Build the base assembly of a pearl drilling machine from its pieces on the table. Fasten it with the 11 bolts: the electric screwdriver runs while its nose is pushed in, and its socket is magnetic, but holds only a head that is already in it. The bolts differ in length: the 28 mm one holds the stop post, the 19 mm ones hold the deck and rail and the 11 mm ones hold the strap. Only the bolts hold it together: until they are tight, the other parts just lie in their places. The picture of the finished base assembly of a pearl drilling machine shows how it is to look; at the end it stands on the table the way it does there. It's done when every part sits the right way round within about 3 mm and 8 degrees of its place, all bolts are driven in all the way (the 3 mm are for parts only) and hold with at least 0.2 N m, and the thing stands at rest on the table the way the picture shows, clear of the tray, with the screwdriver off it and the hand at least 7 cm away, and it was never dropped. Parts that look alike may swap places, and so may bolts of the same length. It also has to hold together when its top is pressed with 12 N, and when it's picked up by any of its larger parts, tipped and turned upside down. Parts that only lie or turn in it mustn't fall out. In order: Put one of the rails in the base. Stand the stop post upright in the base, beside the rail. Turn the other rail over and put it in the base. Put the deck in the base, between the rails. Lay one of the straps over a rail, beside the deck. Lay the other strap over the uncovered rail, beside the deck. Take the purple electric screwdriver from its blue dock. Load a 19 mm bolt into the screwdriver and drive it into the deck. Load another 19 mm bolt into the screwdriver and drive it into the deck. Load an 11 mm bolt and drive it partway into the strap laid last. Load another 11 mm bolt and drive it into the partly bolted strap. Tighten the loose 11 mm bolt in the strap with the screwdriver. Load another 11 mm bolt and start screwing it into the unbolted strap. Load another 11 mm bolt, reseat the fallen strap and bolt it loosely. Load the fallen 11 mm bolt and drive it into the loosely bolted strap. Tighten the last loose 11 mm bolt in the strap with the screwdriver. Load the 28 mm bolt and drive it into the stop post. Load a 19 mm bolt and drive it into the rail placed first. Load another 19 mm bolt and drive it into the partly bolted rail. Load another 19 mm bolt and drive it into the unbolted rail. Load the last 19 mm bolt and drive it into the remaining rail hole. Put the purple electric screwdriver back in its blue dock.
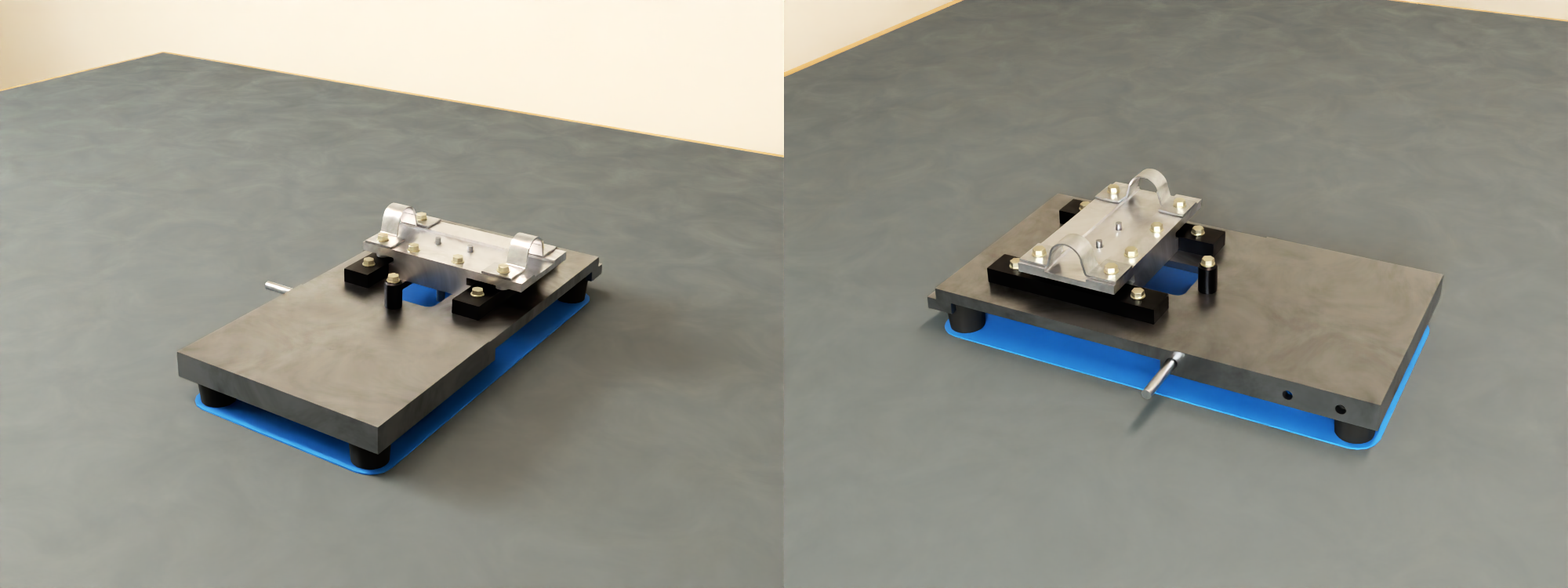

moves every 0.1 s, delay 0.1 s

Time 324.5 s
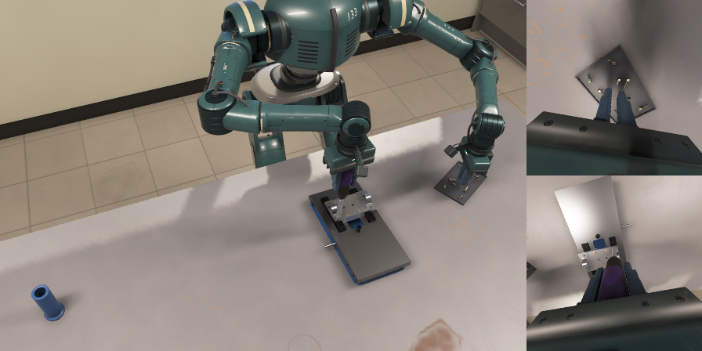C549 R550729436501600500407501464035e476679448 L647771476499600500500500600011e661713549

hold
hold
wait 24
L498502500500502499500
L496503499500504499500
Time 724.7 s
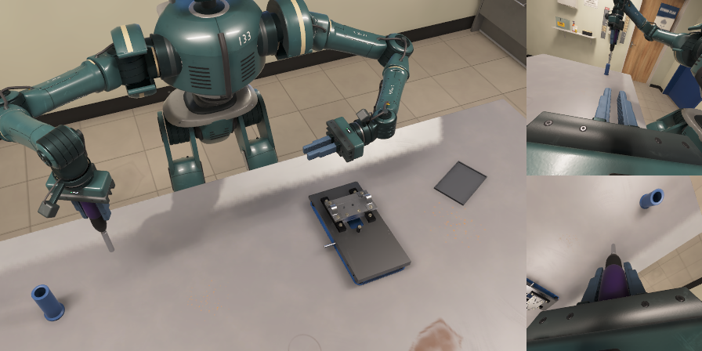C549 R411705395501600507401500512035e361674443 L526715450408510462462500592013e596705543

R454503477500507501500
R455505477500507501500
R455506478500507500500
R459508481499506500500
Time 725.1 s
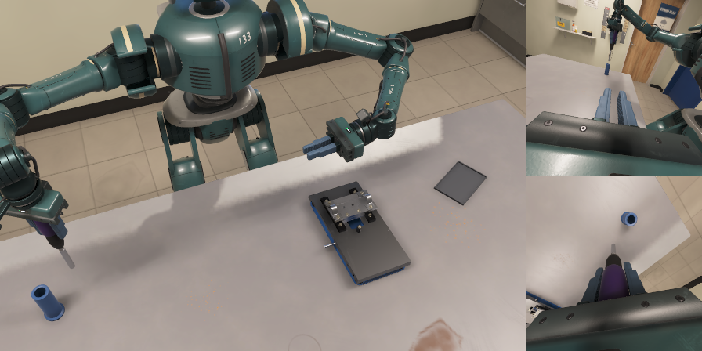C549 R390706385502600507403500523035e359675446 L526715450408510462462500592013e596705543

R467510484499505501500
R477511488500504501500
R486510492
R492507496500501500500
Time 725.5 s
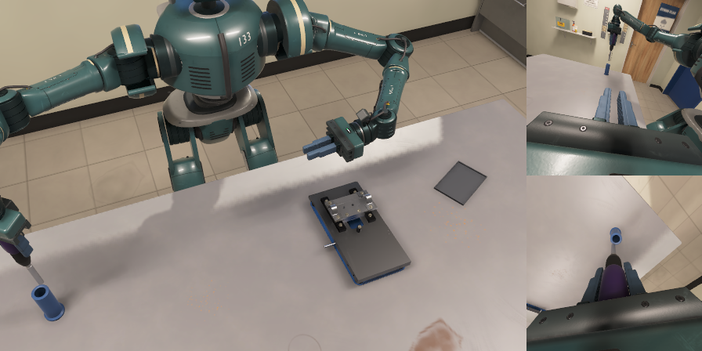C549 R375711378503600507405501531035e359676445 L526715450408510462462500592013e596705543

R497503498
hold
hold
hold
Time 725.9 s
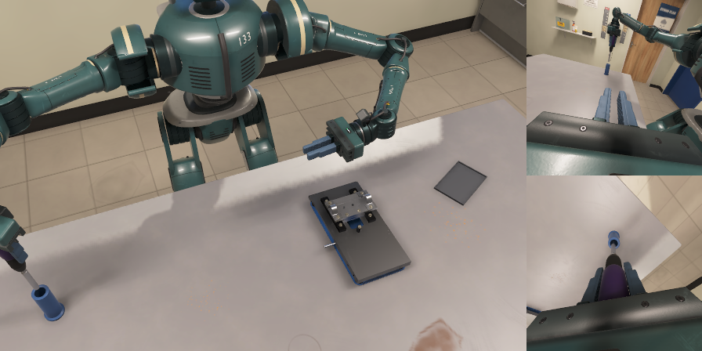C549 R373713376503600507405501532035e359676445 L526715450408510462462500592013e596705543

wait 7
R500501500
R500509501
R500519502
R500529502
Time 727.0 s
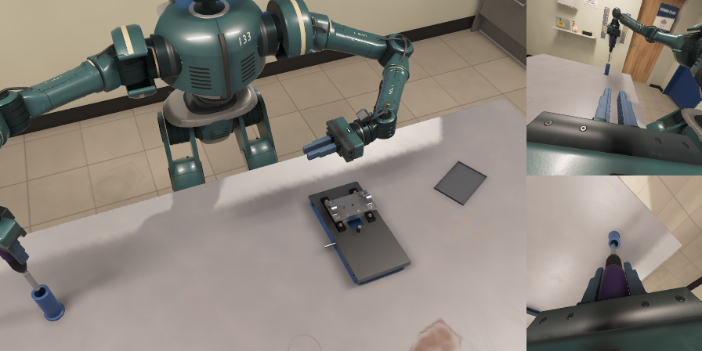C549 R373715376503600507405501532035e359677445 L526715450408510462462500592013e596705543

R500532502
R500528502e495504505
R499522501
R500518501499500500500
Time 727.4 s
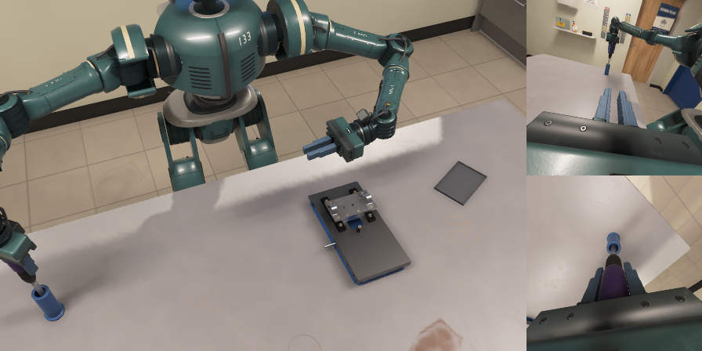C549 R373728377503600507405500532035e357680447 L526715450408510462462500592013e596704543

R500517500
R500516500
R500516500
R500514500
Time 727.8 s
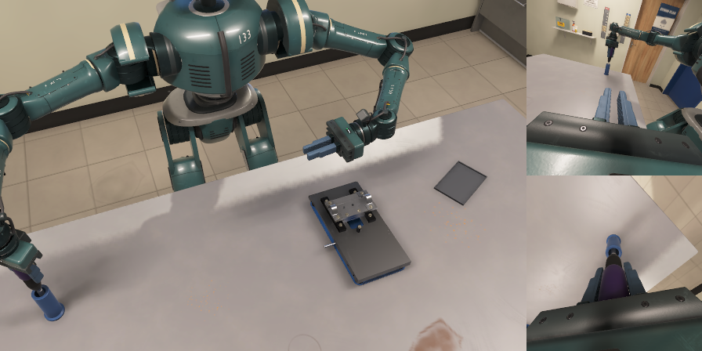C549 R373736377503600506405501532035e356682448 L526715450408510462462500592013e596704543

R500511500
R500505500
hold
hold
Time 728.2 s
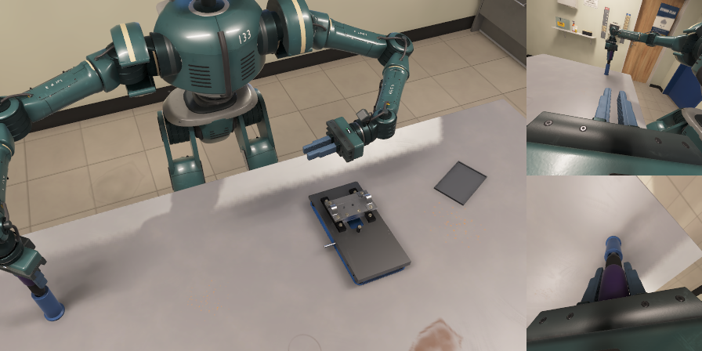C549 R373741377503600506405501532035e356683448 L526715450408510462462500592013e596704543

R500499500
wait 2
R500501500
R500502500
R500503500
R500503500
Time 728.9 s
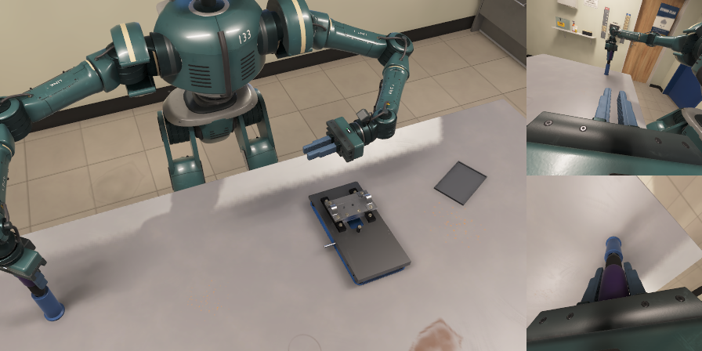C549 R373742377503600506405501532035e356683448 L526715450408510462462500592013e596704543

R500503500
R500503500
hold
R500499500
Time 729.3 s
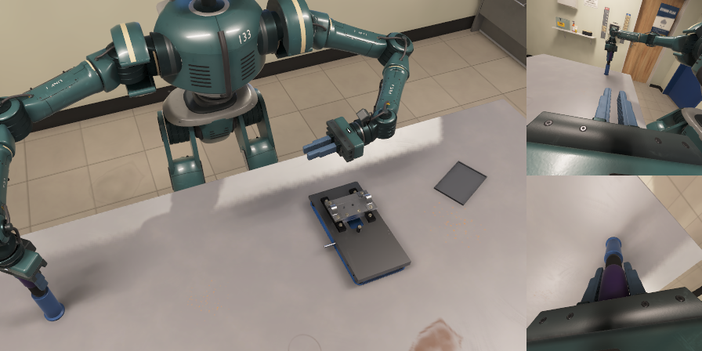C549 R373743377503600506405501532035e357683447 L526715450408510462462500592013e596704543

hold
hold
hold
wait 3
R501500500500500500522
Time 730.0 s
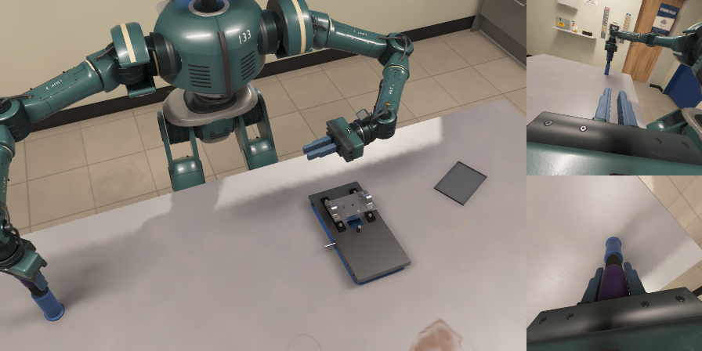C549 R373743377503600506405501532035e357683447 L526715450408510462462500592013e596704543

hold
hold
hold
hold
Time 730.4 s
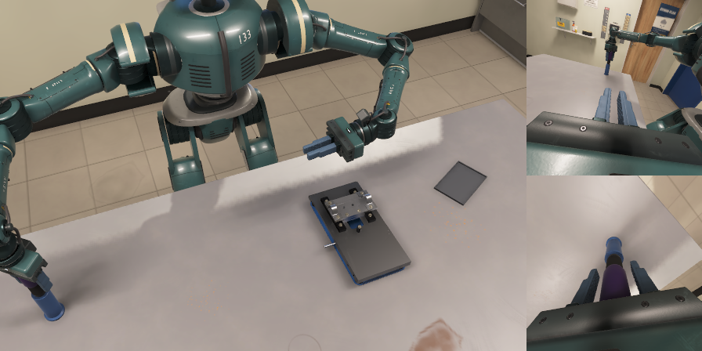C549 R373743377503600506405501532057e357683447 L526715450408510462462500592013e596704543

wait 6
R500494500
R499488500
R499480500
R500474501
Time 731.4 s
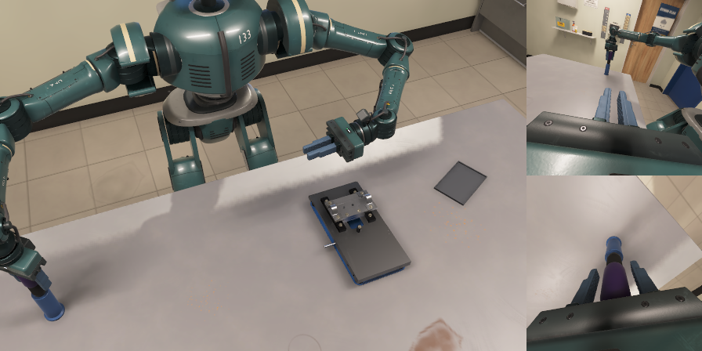C549 R373740377503600506405501532057e357683447 L526715450408510462462500592013e596704543

R500468501
R499465500
R499468500
R500472500
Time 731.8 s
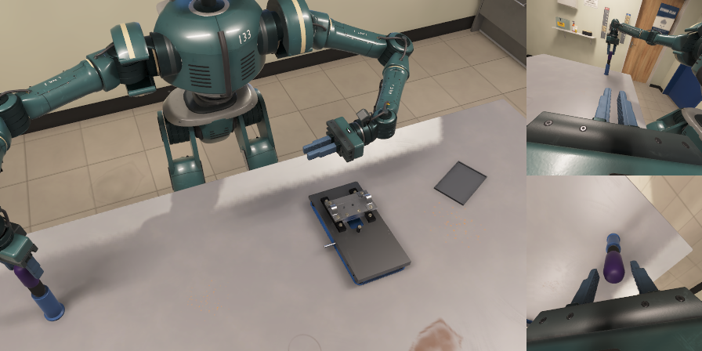C549 R373727377503600506405501532057e357680447 L526715450408510462462500592013e596704543

R500479500
R501486500
R500493500
hold
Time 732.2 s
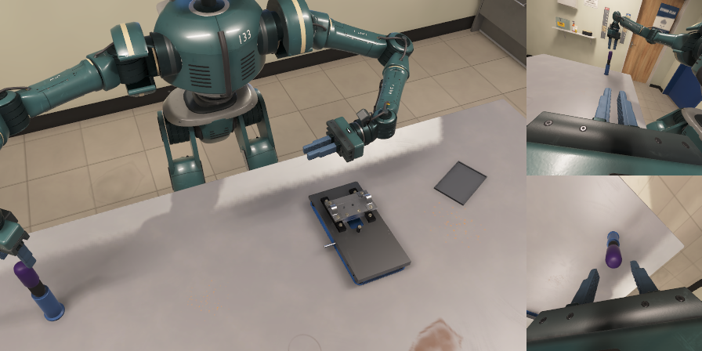C549 R373718377503600506405501532057e357678447 L526715450408510462462500592013e596704543

hold
hold
hold
hold
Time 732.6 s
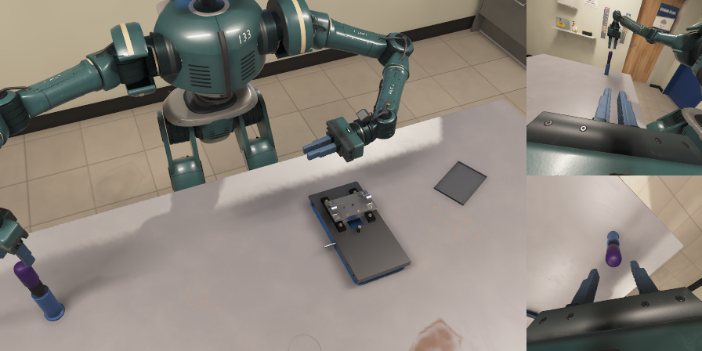C549 R373717377503600506405501532057e358678446 L526715450408510462462500592013e596704543

hold
hold
hold
hold
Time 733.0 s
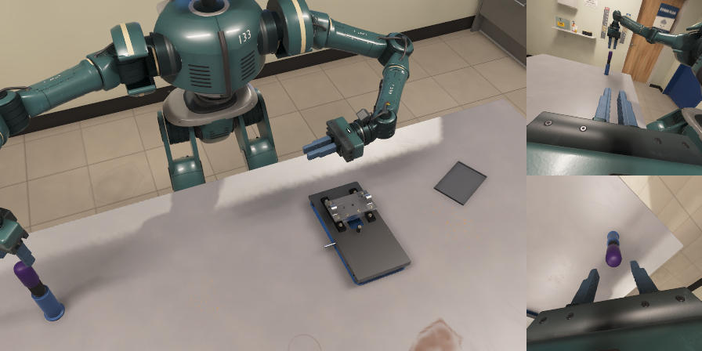C549 R373717377503600506405501532057e358678446 L526715450408510462462500592013e596704543

done
